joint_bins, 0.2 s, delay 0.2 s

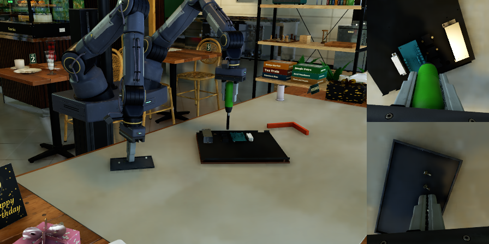R joints -24 60 -45 110 34 23 72, 420 -256 16, -3 -8 -100, -96 28 0, 2. L joints -6 45 5 80 -26 61 -50, 550 145 181, 0 -1 -100, -96 -27 0, 31. Torso joints 530. Base. Camera 1395 -1073 546, -63 71 -30, 75 67 1

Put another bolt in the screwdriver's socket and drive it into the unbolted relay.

126 126 126 129 127 130 129 1 124 127 129 132 127 128 130 1 128 128 128 128
